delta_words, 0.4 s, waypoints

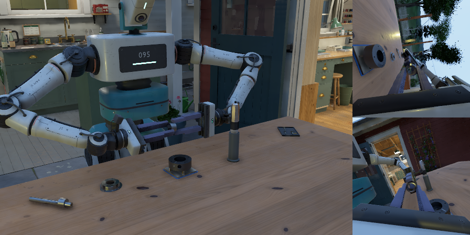R -37 395 1126, 85 0 53, 47 47 -75, 35. L -9 394 1144, -84 0 -54, 0 -100 0, 35. Base. Camera 540, 0 30 95, 100 1 0

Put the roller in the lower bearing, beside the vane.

R right 0 tipaway 0 close 10 L right 0 tipaway 0 open 17 B500500500
